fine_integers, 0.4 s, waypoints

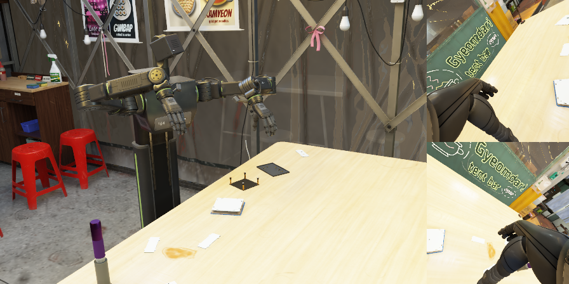R 534 -191 367, 0 0 -100, 100 0 0, 81, tips 13 -10 103, 18 89 104, 3 89 105, -11 90 102, -24 88 86. L 553 190 282, 0 0 -100, -100 0 0, 81, tips 13 10 103, 18 -89 104, 3 -90 105, -11 -90 102, -24 -88 86. Base. Camera 1978 -935 837, -81 50 -31, 54 84 -5
53401,-19136,36730,-22248,-22159,24,8060,1253,-1027,10332,1775,8898,10428,330,8947,10526,-1055,8989,10218,-2368,8783,8577,55344,18993,28236,-22218,22187,0,8060,1263,1034,10330,1775,-8904,10425,332,-8954,10525,-1055,-9011,10210,-2367,-8787,8574,0,0,0

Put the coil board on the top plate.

53466,-19132,36645,-22241,-22150,34,8060,1253,-1026,10332,1776,8898,10428,330,8947,10526,-1056,8989,10218,-2368,8783,8577,55446,18972,28171,-22228,22187,22,8060,1263,1034,10330,1775,-8904,10425,332,-8953,10525,-1055,-9010,10210,-2367,-8787,8574,-943,-11037,2067
